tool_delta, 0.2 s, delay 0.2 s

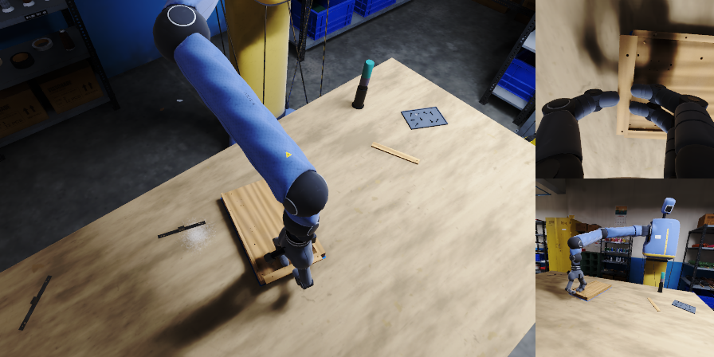R 74 913 379, 0 100 0, -42 0 91, 15, tips 0 -19 158, 15 18 160, -15 18 160. Base. Camera 954, 0 80 60, 100 -1 0

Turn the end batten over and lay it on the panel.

R499501502500500500485t500503499i500497499m500497499 B500500500
